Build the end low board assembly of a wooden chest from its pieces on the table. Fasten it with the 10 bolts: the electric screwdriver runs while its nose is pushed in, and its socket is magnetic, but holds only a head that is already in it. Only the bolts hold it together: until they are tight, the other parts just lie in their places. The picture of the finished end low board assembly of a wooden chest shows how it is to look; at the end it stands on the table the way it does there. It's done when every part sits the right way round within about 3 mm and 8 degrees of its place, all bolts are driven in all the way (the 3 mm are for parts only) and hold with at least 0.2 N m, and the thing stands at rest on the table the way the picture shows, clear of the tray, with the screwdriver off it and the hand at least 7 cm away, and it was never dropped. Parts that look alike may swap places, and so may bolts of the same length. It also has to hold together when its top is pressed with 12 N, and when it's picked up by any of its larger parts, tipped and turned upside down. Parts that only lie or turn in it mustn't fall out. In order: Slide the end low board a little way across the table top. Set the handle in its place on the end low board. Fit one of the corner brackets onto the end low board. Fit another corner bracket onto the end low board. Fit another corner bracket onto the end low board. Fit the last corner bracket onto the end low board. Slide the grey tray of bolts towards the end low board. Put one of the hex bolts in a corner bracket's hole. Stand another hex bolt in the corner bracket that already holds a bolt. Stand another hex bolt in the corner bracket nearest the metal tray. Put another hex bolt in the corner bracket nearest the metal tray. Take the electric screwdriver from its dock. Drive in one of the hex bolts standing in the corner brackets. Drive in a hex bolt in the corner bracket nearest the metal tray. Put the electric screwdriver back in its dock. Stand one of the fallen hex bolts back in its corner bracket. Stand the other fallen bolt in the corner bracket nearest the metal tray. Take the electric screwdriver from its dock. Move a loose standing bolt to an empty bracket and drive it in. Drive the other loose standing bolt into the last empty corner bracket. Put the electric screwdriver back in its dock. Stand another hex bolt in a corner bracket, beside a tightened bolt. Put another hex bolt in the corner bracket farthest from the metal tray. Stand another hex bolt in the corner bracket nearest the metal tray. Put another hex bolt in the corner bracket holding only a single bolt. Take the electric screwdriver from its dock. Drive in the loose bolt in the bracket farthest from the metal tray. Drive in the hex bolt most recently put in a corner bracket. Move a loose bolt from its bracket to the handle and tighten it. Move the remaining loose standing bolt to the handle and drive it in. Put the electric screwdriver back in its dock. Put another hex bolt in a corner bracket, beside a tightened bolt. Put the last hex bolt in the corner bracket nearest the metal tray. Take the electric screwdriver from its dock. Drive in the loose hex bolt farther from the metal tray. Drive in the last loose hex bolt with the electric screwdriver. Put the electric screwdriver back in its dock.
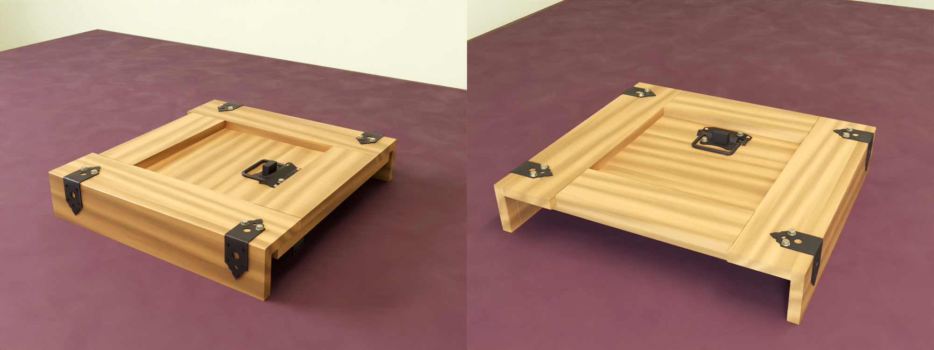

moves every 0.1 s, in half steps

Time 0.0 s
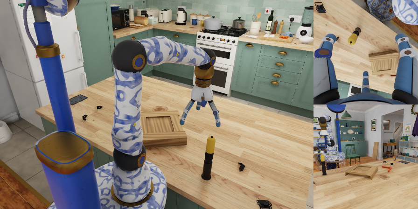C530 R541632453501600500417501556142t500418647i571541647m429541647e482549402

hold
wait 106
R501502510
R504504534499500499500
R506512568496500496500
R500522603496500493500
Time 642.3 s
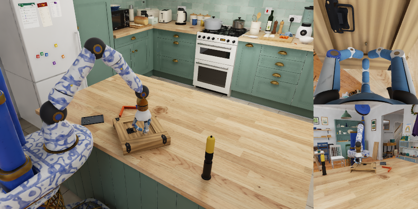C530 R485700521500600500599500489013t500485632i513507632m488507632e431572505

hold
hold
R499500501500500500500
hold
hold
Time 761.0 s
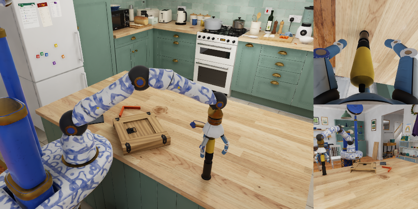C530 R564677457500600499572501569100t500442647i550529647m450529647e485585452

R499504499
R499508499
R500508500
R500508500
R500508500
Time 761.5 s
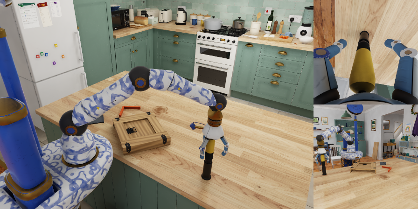C530 R564679457500600499572501569100t500442647i550529647m450529647e485586451

R500508500
R500508500
R499510501
R500510500
R500498500
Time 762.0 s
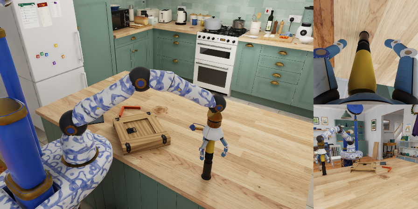C530 R564681457500600499572501569100t500442647i550529647m450529647e486587452

hold
hold
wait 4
Rt500504500i498499500m503499500
Rt500506500i496498500m504498500
Rt500505500
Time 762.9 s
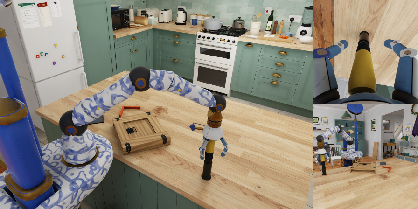C530 R564681457500600499572501569094t500446647i548528647m452528647e486586452

Ri496498500m504497500
Ri496498500m504497500
Rt500501500i496498500m504497500
Rt500503500i496498500m504498500
Rt500504500i496498500m504498500
Rt500505500i496498500m504498500
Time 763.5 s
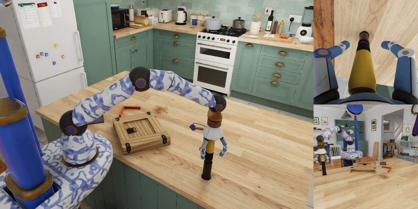C530 R564681457500600499572501569083t500450647i542525647m458524647e486586452

Rt500505500i496497500m504498500
Rt500505500i496497500m504497500
Rt500505500i496497500m504497500
Rt500505500i495497500m504497500
Rt500505500i495497500m505498500
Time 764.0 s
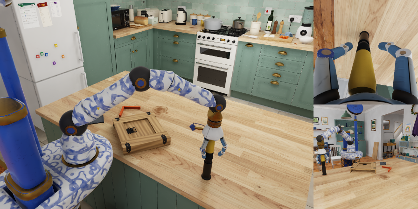C530 R564681457500600499572501569069t500457647i537521647m463521647e486586452

Rt500505500i495497500m505498500
Rt500505500i495497500m505498500
Rt500505500i495497500m505497500
Rt500505500i495497500m505497500
Rt500505500i495497500m505497500
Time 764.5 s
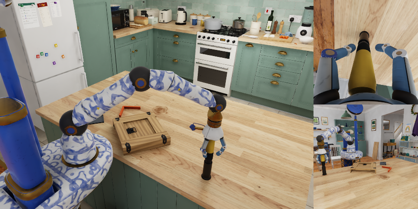C530 R564681457500600499572501569053t500465647i530517647m470517647e486586452

Rt500505500i495497500m505497500
Rt500505500i495497500m505497500
Rt500505500i495497500m505497500
Rt500500499i495497500m505497500
Rt500499500i495497500m505497500
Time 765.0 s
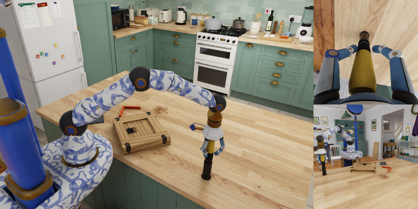C530 R564681457500600499572501569039t500469647i523513647m477513647e486586452

Ri495497500m505497500
Ri495497500m505497500
Ri495497500m505497500
Rt500502499i498499499m502499499
Rt500515495i483490490m517490490
Rt500527488i470483478m531482478
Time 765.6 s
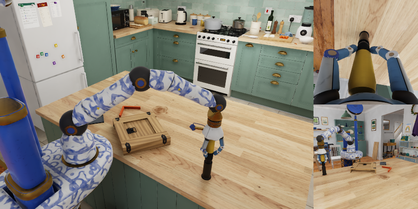C530 R564681457500600499572501569032t500469647i517510647m482511647e486586452

Rt500534483i462479468m538478468
Ri464479469
Rm536478469
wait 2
Rt500531484
R500496500
R501480501
R501458501
R499438501
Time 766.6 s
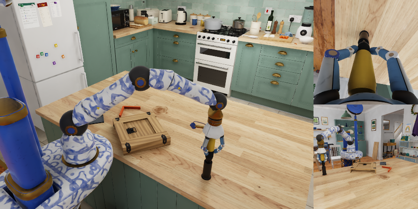C530 R564678457500600499572501569029t500471646i516510646m483511646e485585452

R497428500
R497424500
R497428497
R499430499
R499436499m535477470
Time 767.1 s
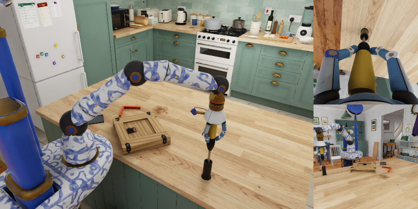C530 R564658457500600499572500569029t500471646i516510646m484511646e481580451

R499446499
R499456499
R499476499i465478470
hold
R500498500
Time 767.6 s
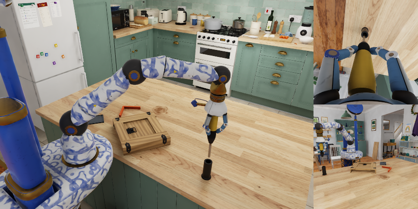C530 R564650457500600499572501569029t500471646i516510646m483511646e480579451

hold
hold
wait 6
R490496515m535476470
R477496537
R465496562
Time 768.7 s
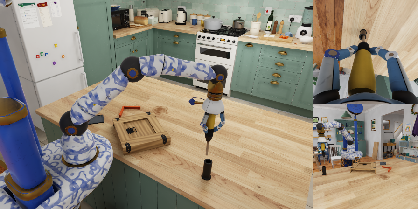C530 R561650462500600499572501569029t500471646i516510646m483511646e478577452

R458496581
R454498589501500501500
R452498589
R449498586
R446496586
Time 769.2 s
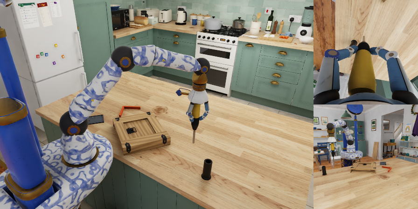C530 R550650483500600500572500569029t500471646i515510646m483511646e469570461

R446496586501500501500
R450500587
R453504590
R453506593
R451506592
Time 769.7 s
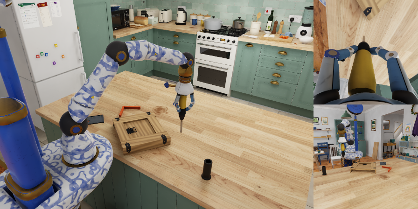C530 R535652510499600500572500569029t500471646i515510646m483511646e463567469

R452508589
R452512586t500532483
R452514586
R450514587
R452512589i466477470
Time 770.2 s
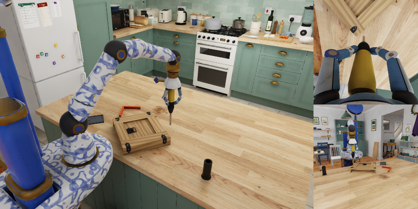C530 R522656533499600500572501569029t500471646i515510646m483511646e459569479

R453512590
R453512590
R453512590
R452514589
R452514589
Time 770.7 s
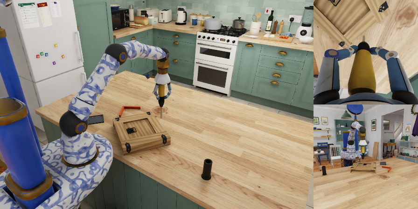C530 R511660555499600500572501569029t500471646i516509646m484511646e457575492

R452510589
R453508585m534476470
R455508578
R462508565
R470506550
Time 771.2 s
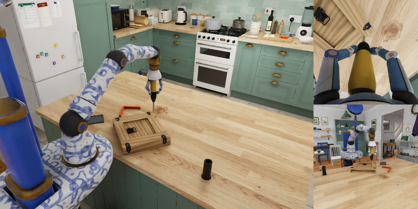C530 R498663578499600500572501569029t500471646i515509646m484510646e454586505

R482502528
hold
R500496500
hold
hold
hold
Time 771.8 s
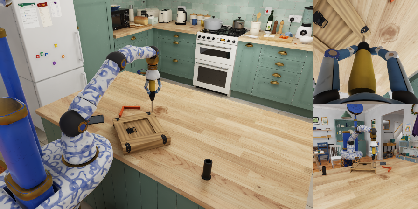C530 R496664581499600501572500569029t500471646i515509646m484510646e453589507

hold
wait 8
R491498503
R484502507
R481504506
R486504505m534475470
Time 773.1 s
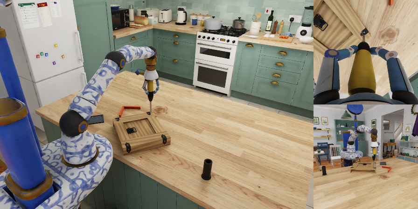C530 R493665582499600501572500569029t500471646i515509646m484510646e452588508

R490504504
R496506501
R499502499i467477471
hold
hold
hold
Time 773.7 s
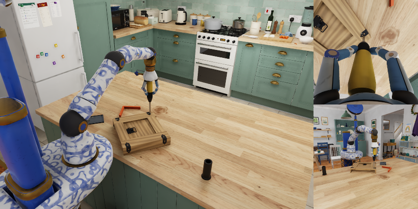C530 R493666582499600500572500569029t500471646i515509646m483510646e452588508

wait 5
R500498500
R497500500
R499500499
R499498499
R501500499
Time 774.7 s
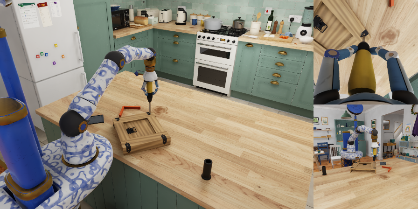C530 R492667582499600501572500569029t500471646i515509646m483510646e451588508

R500502500
R500496500
hold
hold
hold
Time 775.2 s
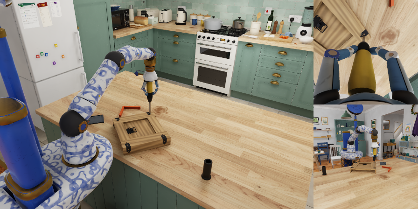C530 R492667582499600500572500569029t500471646i515509646m483510646e452589508

hold
hold
hold
R500496500500496500500
R499498501500482500500
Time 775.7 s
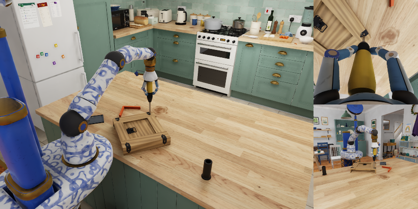C530 R492667582499600500571500570029t500471646i515509646m483510646e452589508

R499498501500468500500
R497500500501462501500
R496500498501462501500
R494500497500462500500
R497500497500462500500
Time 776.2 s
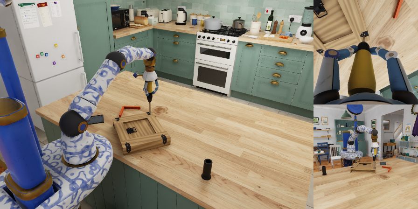C530 R491667583499600501545500589029t500471646i515509646m483510646e453589508

R500498497500462500500
R500498497500462500500
R500498500499462501500
R500498500500462503500i468476472
R501498501501462501500
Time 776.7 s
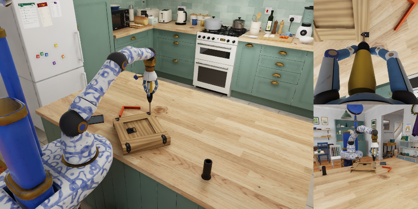C530 R489667583498600500511500599029t500471646i515509646m484510646e454589507

R500498500500462500500m533476471
R497498500500462500500
R496496501500462500500
R496498501500462500500i467477472
R494500500500462500500
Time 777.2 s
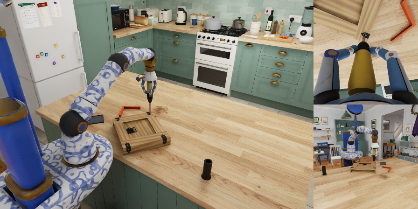C530 R487667583498600499475500597029t500470646i516509646m484510646e456591507

R497500497501462501500
R499500496501466501500m533476471
R500500497500480500500
hold
hold
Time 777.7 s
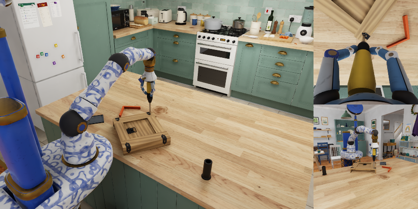C530 R486668582498600499453500588029t500470646i516509646m484510646e456590506

hold
Rt500533482
hold
R499496499
R500490497m533475471
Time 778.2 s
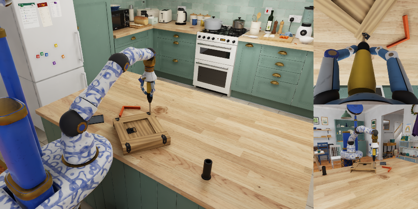C530 R486667582498600499453500588029t500470646i516509646m484510646e456590506

R501486499
R501482499
R499484499501500499500i468477472
R499484499
R501486499500506500500
